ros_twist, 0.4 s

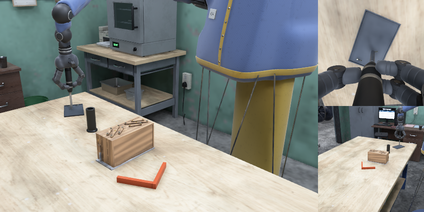R 741 -409 119, -2 -7 -100, 99 16 -3, 16, tips 0 -24 159, 15 16 158, -15 13 160. Base. Camera 939 1100 593, -39 -85 -37, -91 41 0

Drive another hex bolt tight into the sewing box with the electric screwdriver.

twist: {linear: {x: -0.016, y: 0.032, z: 0.000}, angular: {x: 0.00, y: 0.01, z: 0.69}}
gripper: {position: 0.001}
thumb: {thumb_x: 0.000, thumb_y: 0.000, thumb_z: 0.000}
index: {index_x: 0.000, index_y: 0.000, index_z: 0.000}
middle: {middle_x: 0.000, middle_y: 0.000, middle_z: 0.000}
cmd_vel: {linear: {x: 0.000, y: 0.000}, angular: {z: 0.000}}
